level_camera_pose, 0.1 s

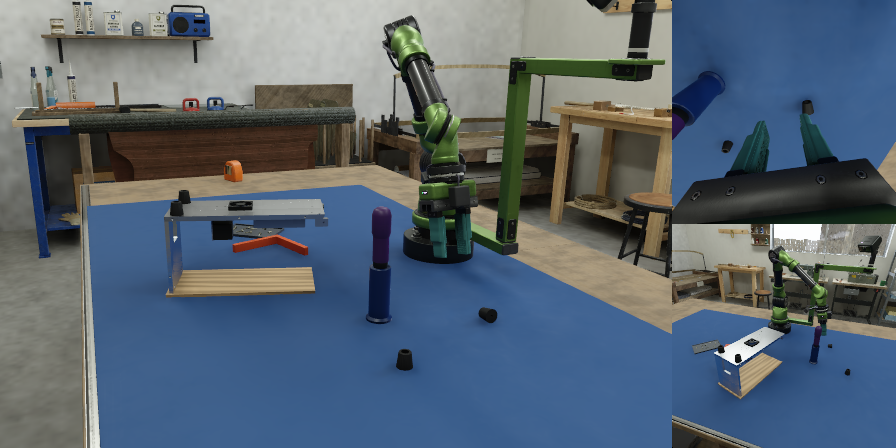R 214 346 1061, 10 97 -21, 91 0 42, 42. Camera 473, 0 27 96, 100 -1 0
R554587515510597479591500542042

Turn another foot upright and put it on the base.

R562595511513596474590500543042
